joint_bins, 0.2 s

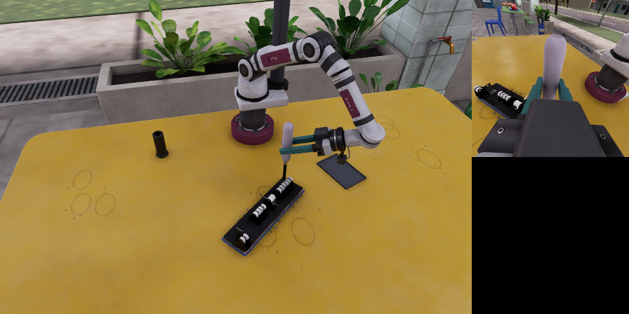R joints -30 53 83 -86 135 104, 316 29 184, -39 -85 -35, -91 42 -1, 30. Camera 1053 -237 860, -73 11 -68, 18 98 -2

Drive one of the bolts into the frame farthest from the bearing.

128 132 128 132 123 134 0
